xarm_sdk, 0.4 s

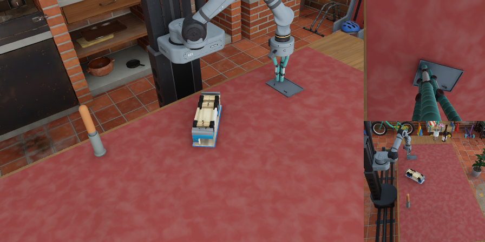R 411 300 15, 1 0 -100, 47 88 0, 7. Base. Camera 1436 -639 906, -72 29 -63, 46 88 -13
arm.set_servo_cartesian([411.1, 300.4, 14.7, 179.8, 0.5, 152.0])
arm.set_gripper_position(44)
base.move(0.0, 0.0, 0.0)

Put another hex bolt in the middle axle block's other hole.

arm.set_servo_cartesian([407.4, 300.2, 13.7, 179.8, 0.5, 152.0])
arm.set_gripper_position(60)
